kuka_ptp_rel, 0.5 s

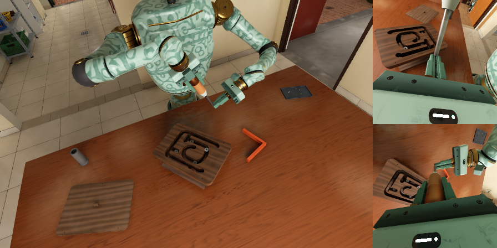R joints 106 37 -81 113 133 -89 104, 421 -45 341, -1 43 -90, 0 90 43, 34. L joints 46 42 -50 114 113 -63 152, 421 32 200, 0 -88 -47, -100 0 0, 2. Torso joints 316. Base. Camera 1014 -264 840, -64 16 -75, 37 92 -11

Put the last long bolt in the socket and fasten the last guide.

R: GRIP(24.4)
L: PTP_REL {A1 0.01, A2 0.07, A3 -0.04, A4 0.01, A5 -0.01, A6 -0.02, A7 0.08}
L: GRIP(9.3)
